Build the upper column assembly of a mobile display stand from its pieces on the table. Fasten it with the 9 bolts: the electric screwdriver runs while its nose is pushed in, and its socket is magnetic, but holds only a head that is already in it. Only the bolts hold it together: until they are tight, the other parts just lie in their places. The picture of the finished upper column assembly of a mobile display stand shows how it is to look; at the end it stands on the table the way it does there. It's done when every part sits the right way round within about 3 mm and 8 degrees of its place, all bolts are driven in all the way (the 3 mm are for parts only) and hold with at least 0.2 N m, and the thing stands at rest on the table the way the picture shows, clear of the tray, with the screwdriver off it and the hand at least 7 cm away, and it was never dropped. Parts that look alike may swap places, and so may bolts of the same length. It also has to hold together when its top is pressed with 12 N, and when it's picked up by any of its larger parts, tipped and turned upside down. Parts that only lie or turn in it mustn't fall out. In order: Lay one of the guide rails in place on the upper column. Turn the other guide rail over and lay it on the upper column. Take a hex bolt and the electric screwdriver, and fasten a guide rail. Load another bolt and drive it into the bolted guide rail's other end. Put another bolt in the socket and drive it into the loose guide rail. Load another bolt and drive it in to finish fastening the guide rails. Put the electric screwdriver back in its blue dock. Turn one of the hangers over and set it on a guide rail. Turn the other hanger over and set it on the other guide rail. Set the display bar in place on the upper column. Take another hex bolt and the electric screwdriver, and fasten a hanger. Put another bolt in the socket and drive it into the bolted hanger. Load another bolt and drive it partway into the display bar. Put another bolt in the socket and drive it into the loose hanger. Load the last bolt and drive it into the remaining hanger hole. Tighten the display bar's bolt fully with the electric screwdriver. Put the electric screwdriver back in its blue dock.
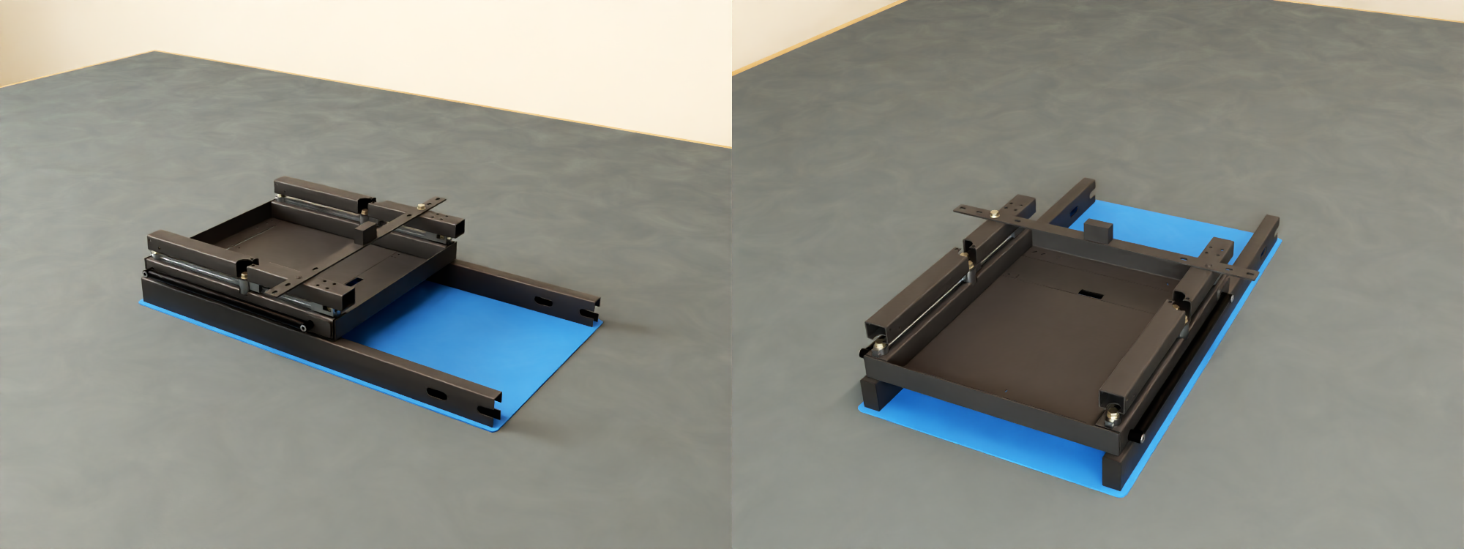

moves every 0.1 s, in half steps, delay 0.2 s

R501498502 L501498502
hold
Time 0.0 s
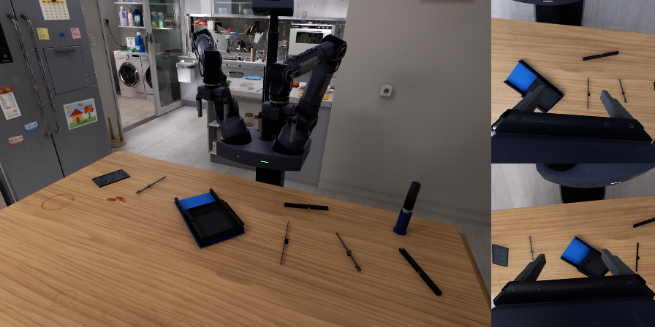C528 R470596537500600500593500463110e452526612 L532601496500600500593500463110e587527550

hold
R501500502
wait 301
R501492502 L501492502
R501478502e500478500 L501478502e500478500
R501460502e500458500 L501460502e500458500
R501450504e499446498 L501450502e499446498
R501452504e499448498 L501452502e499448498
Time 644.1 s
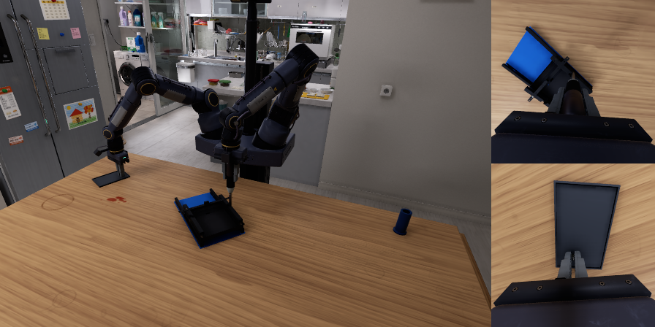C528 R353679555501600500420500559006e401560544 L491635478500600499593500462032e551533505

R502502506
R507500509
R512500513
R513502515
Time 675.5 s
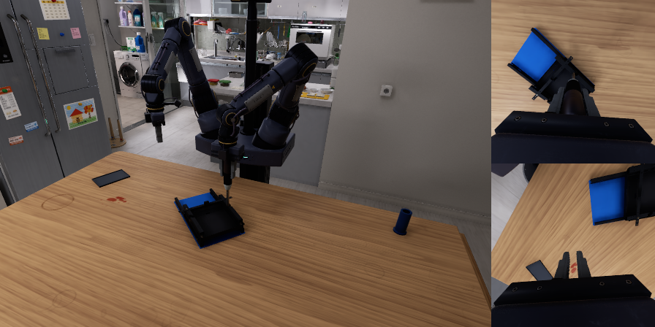C528 R415618524500600500540499408013e429514587 L488633479500600500593500462032e550532505

hold
L501500502
L501500502
L501502502
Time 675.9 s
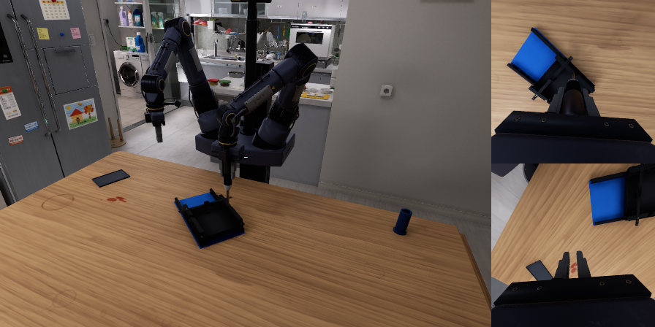C528 R415618524500600500540499408013e429514587 L488633478500600500593500462032e550532505

hold
L502500501
hold
hold
hold
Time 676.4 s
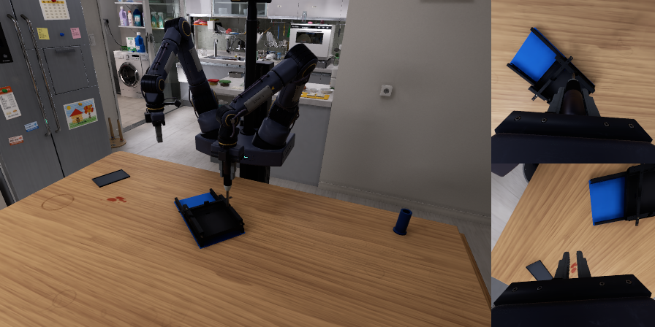C528 R415618524500600499540499408013e429514587 L488634478500600500593500462032e549532505

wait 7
L502504501
hold
L503504503
L503504503
hold
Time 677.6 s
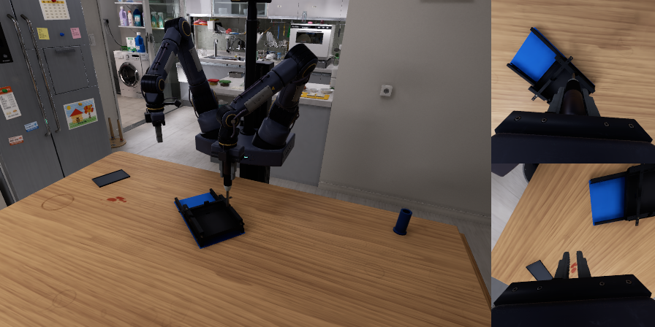C528 R415618524500600499540499408013e429514587 L488634478499600500593501462032e549532505

hold
L502506501
hold
hold
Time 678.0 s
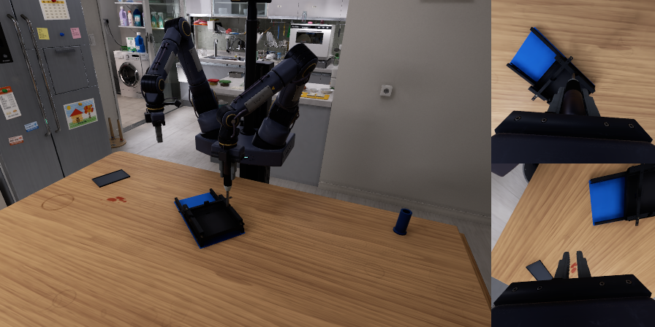C528 R415618524500600499540499408013e429514587 L488634479499600500593501462032e549532505

hold
hold
hold
L503506503
